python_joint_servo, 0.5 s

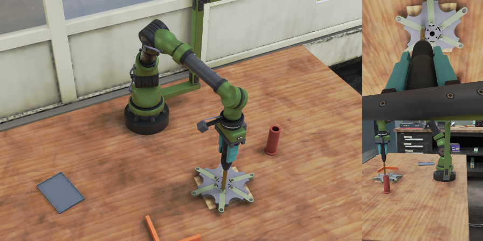R joints 18 27 39 85 -43 88 -93, 444 73 204, 0 0 -100, -100 0 0, 36. Camera 1294 -541 1290, -65 35 -68, 45 89 3
arm.servo_j([0.318, 0.474, 0.676, 1.483, -0.752, 1.535, -1.631])
arm.gripper.move(0.036)

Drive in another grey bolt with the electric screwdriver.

arm.servo_j([0.319, 0.477, 0.675, 1.494, -0.748, 1.518, -1.622])
arm.gripper.move(0.025)
